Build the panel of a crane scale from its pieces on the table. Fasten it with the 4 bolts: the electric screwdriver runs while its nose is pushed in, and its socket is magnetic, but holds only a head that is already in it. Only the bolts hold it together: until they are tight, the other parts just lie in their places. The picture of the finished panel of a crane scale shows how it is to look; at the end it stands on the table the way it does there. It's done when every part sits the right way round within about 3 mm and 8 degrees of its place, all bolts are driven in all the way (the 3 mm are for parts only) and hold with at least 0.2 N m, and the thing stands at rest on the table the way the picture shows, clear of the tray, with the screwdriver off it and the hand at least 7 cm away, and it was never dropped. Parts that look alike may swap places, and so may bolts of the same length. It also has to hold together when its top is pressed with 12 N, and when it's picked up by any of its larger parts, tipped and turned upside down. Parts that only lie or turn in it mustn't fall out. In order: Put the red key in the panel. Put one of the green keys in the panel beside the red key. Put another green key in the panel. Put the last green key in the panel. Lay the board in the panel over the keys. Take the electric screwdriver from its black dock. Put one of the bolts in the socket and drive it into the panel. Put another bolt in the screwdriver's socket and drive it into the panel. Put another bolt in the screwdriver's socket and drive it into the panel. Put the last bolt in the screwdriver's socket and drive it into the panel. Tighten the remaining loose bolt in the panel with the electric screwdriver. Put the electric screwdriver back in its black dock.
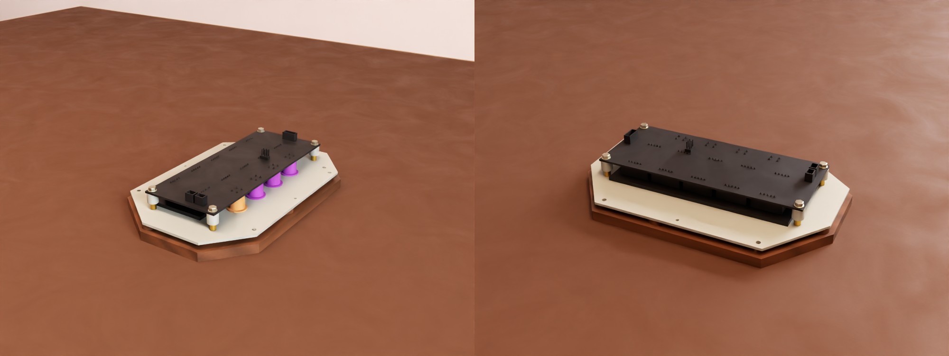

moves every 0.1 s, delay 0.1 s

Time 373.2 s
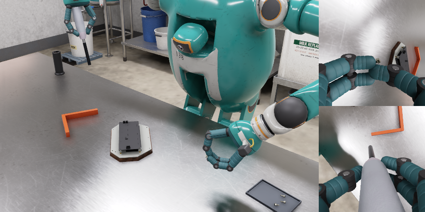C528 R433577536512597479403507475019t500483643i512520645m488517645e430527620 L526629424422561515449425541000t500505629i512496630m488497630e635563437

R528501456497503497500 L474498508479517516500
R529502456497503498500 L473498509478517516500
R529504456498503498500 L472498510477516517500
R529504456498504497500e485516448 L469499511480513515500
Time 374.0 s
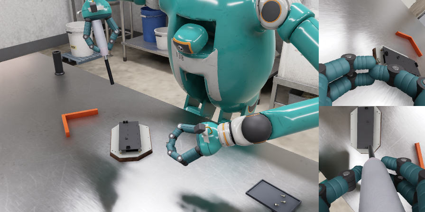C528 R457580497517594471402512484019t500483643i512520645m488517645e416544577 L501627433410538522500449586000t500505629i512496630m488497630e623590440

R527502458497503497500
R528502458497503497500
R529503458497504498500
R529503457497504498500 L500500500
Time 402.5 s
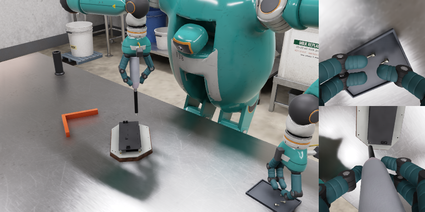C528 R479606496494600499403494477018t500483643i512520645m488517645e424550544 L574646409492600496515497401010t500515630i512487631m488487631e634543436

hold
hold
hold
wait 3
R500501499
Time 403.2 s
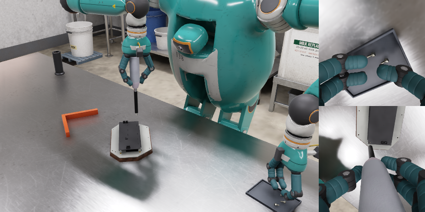C528 R479606496494600499403494477018t500483643i512520645m488517645e424550544 L574646409492600496515497401010t500515630i512487631m488487631e634543436

R501505498
R502508498
R502508498
R501507499
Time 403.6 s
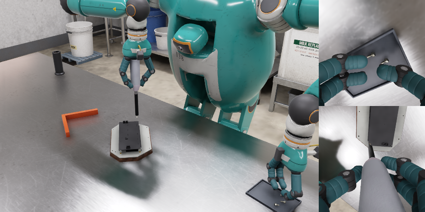C528 R479609495494600499403494477018t500483643i512520645m488517645e424552543 L574646409492600496515497401010t500515630i512487631m488487631e634543436

R501506500
R500504500
hold
hold
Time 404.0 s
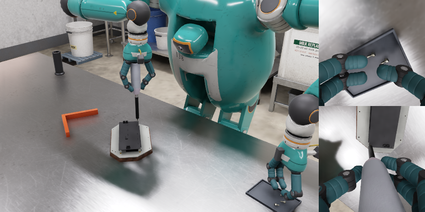C528 R479611495494600499403494477018t500483643i512520645m488517645e424553543 L574646409492600496515497401010t500515630i512487631m488487631e634543436

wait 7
R501500499
R501501499
R501502500
R500502500
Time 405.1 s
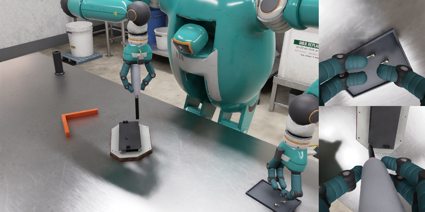C528 R479611495494600499403494477018t500483643i512520645m488517645e425554543 L574646409492600496515497401010t500515630i512487631m488487631e634543436

R500502501
R500502501
R500499500
hold
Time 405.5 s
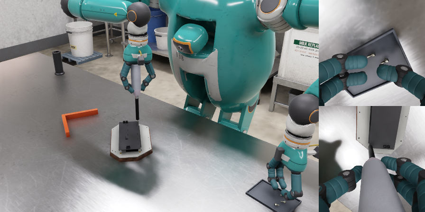C528 R479611495494600499403494477018t500483643i512519645m488517645e425554543 L574646409492600496515497401010t500515630i512487631m488487631e634543436

hold
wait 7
R500500501
R499501501
R499501501
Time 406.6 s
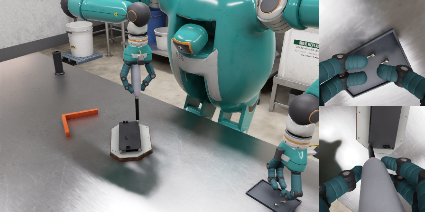C528 R479612495494600498403494477018t500483643i512519645m488517645e425554543 L574646409492600496515497401010t500515630i512487631m488487631e634543436

R499501501
hold
R500501500
R501501499
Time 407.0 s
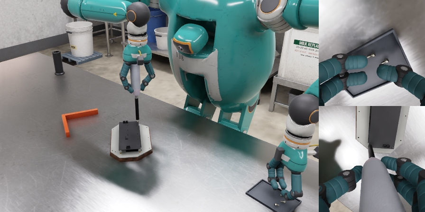C528 R479612495494600498403494477018t500483643i512519645m488517645e424554543 L574646409492600496515497401010t500515630i512487631m488487631e634543436

R501500499
hold
hold
R500500501
hold
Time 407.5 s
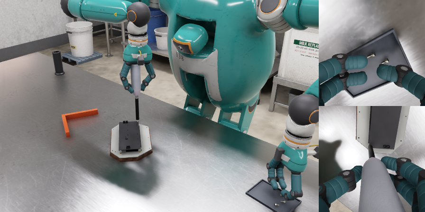C528 R479612495494600499403494477018t500483643i512519645m488517645e425554543 L574646409492600496515497401010t500515630i512487631m488487631e634543436

R499500501
R499500500
R500500499
R500500498
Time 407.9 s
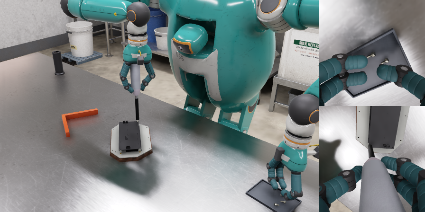C528 R479612495494600499403494477018t500483643i512519645m488517645e424554543 L574646409492600496515497401010t500515630i512487631m488487631e634543436

hold
R500500500
hold
R501500501
hold
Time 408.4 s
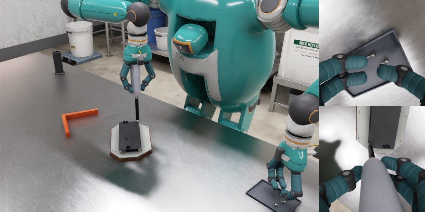C528 R479612495494600499403494477018t500483643i512519645m488517645e425554543 L574646409492600496515497401010t500515630i512487631m488487631e634543436

hold
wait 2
Re502528502
hold
hold
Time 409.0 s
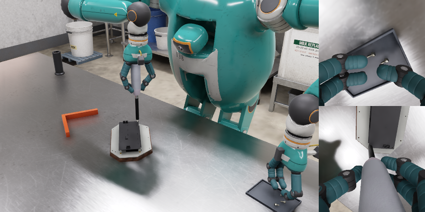C528 R479612495495600499403494477018t500483643i512519645m488517645e425561543 L574646409492600496515497401010t500515630i512487631m488487631e634543436

Ri500474489
hold
R499501499
hold
hold
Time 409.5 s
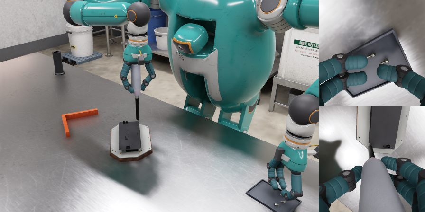C528 R479612495494600499403494477018t500483643i512519645m488517645e425561543 L574646409492600496515497401010t500515630i512487631m488487631e634543436

R499500500
hold
R500500501
hold
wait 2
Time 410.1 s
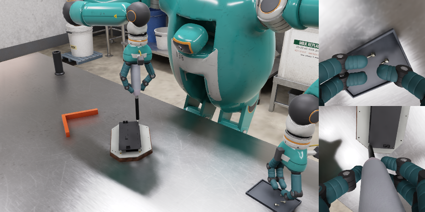C528 R479612495494600499403494477018t500483643i512519645m488517645e425561544 L574646409492600496515497401010t500515630i512487631m488487631e634543436

R499500500
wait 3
R500500499
R501500499
hold
hold
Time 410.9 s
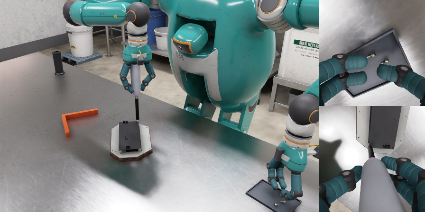C528 R479612495494600499403494477018t500483643i512519645m488517645e425561543 L574646409492600496515497401010t500515630i512487631m488487631e634543436

R500501501
R500500501
hold
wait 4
Re503521501
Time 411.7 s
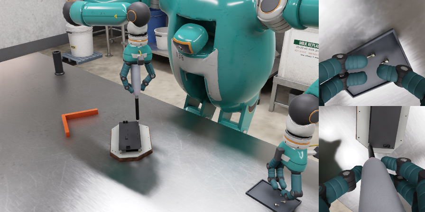C528 R479612495494600499403494477018t500483643i512519645m488517645e425561544 L574646409492600496515497401010t500515630i512487631m488487631e634543436

hold
hold
R500500500500500500500
hold
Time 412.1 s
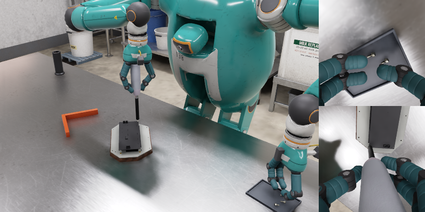C528 R479612495494600499403494477018t500483643i512519645m488517645e426566544 L574646409492600496515497401010t500515630i512487631m488487631e634543436

R499501499
hold
R499501499
hold
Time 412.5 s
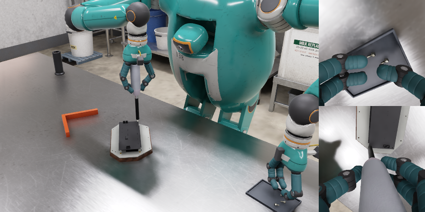C528 R479612495495600499403494477018t500483643i512519645m488517645e426566544 L574646409492600496515497401010t500515630i512487631m488487631e634543436

R500500500
R501500500
R501500500
R501500501
R500500501
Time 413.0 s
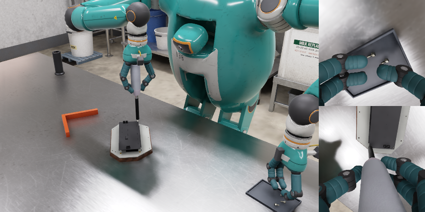C528 R479612495495600499403494477018t500483643i512519645m488517645e426566543 L574646409492600496515497401010t500515630i512487631m488487631e634543436

R499500500
R498500500
hold
R500500499
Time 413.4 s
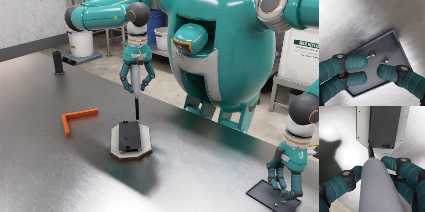C528 R479612495495600499403494477018t500483643i512519645m488517645e426566544 L574646409492600496515497401010t500515630i512487631m488487631e634543436

R501500499
R502500499
hold
hold
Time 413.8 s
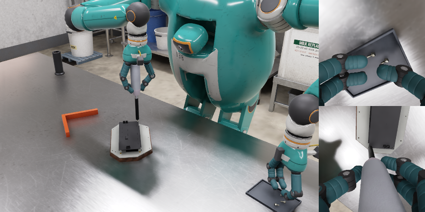C528 R479612495494600499403494477018t500483643i512519645m488517645e426566543 L574646409492600496515497401010t500515630i512487631m488487631e634543436

R500501500
R500500501
hold
hold
hold
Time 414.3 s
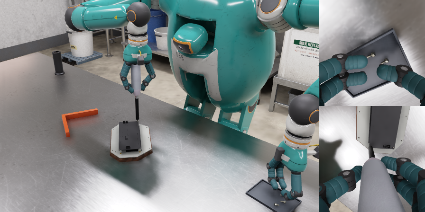C528 R479612495494600499403494477018t500483643i512519645m488517645e426566543 L574646409492600496515497401010t500515630i512487631m488487631e634543436

hold
hold
Re503516501
hold
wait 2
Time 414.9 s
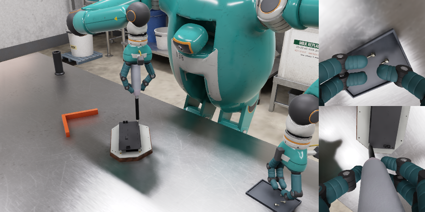C528 R479612495494600498403494477018t500483643i512519645m488517645e427570544 L574646409492600496515497401010t500515630i512487631m488487631e634543436

hold
R500501499
R501501499
R501501499
R500500499
R499500500
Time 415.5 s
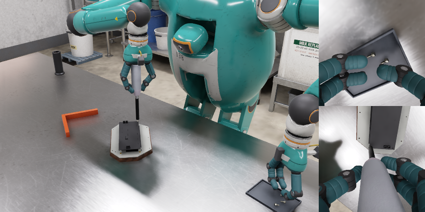C528 R479612495494600499403494477018t500483643i512519645m488517645e427570543 L574646409492600496515497401010t500515630i512487631m488487631e634543436

hold
R499500501
hold
hold
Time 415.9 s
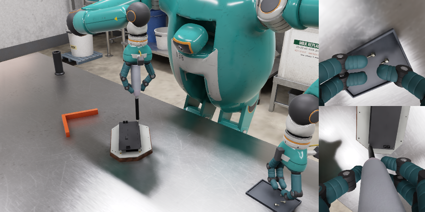C528 R479612495494600499403494477018t500483643i512519645m488517645e427570543 L574646409492600496515497401010t500515630i512487631m488487631e634543436

R500500499
R500500498
hold
R501500500
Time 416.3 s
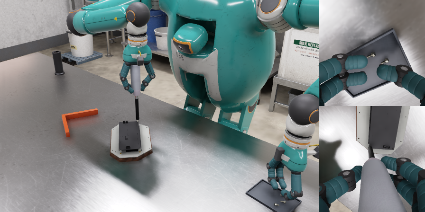C528 R479612495495600499403494477018t500483643i512519645m488517645e427570543 L574646409492600496515497401010t500515630i512487631m488487631e634543436

R501500501
R500500502
hold
hold
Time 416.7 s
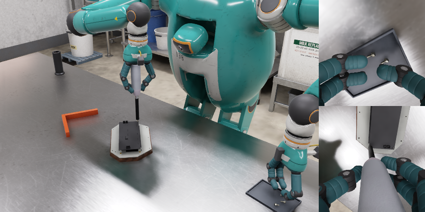C528 R479612495494600499403494477018t500483643i512519645m488517645e427570543 L574646409492600496515497401010t500515630i512487631m488487631e634543436

R500501499
hold
R501500499
hold
R500500500
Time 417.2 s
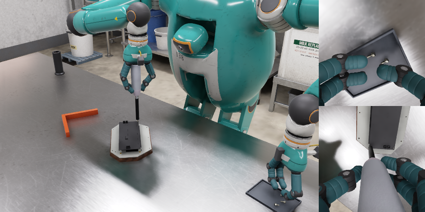C528 R479612495494600499403494477018t500483643i512519645m488517645e427570543 L574646409492600496515497401010t500515630i512487631m488487631e634543436

hold
hold
Re503513501
hold
hold
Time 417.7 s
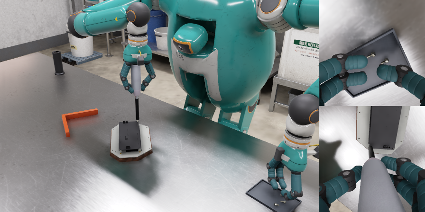C528 R479612495495600499403494477018t500483643i512519645m488517645e428573543 L574646409492600496515497401010t500515630i512487631m488487631e634543436

hold
R500501499
hold
R499501499
R498500499
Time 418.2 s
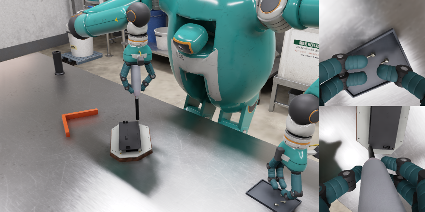C528 R479612495494600499403494477018t500483643i512519645m488517645e428573543 L574646409492600496515497401010t500515630i512487631m488487631e634543436

R499500499
R500500500
R501500501
R502500501
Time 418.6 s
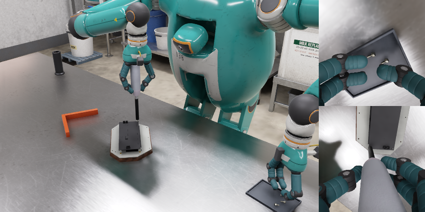C528 R479612495495600499403494477018t500483643i512519645m488517645e428573543 L574646409492600496515497401010t500515630i512487631m488487631e634543436

hold
R499500500
hold
R498500500
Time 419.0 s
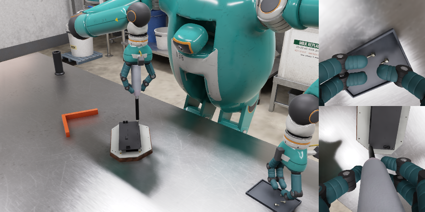C528 R479612495494600499403494477018t500483643i512519645m488517645e428573543 L574646409492600496515497401010t500515630i512487631m488487631e634543436

hold
R500501499
R502500499
R502500499m500480492
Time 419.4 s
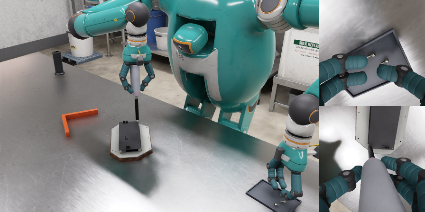C528 R479612495495600499403494477018t500483643i512519645m488517645e428573543 L574646409492600496515497401010t500515630i512487631m488487631e634543436

hold
hold
R500500501
hold
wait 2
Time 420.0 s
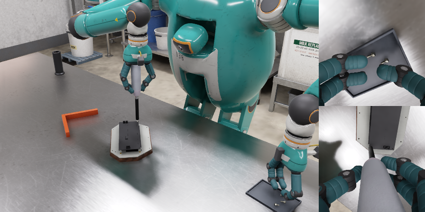C528 R479612495494600499403494477018t500483643i512519645m488517645e428573543 L574646409492600496515497401010t500515630i512487631m488487631e634543436

hold
hold
Re503511501
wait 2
Rt500526486
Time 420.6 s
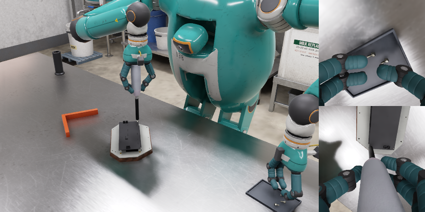C528 R479612495494600499403494477018t500483643i512519645m488517645e429576543 L574646409492600496515497401010t500515630i512487631m488487631e634543436

hold
R501501500
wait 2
R501500500
R500500500
R499500500
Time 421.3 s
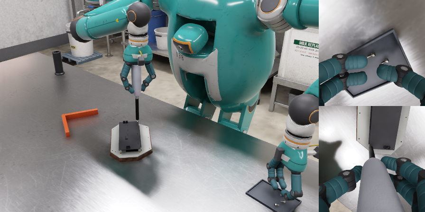C528 R479612495494600499403494477018t500483643i512519645m488517645e430576543 L574646409492600496515497401010t500515630i512487631m488487631e634543436

R498500501
hold
R500500500
R501500499
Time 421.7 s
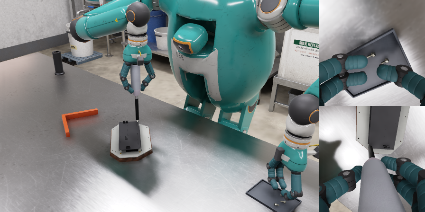C528 R479612495494600499403494477018t500483643i512519645m488517645e429576543 L574646409492600496515497401010t500515630i512487631m488487631e634543436

R501500498
hold
R501500500
R500500501
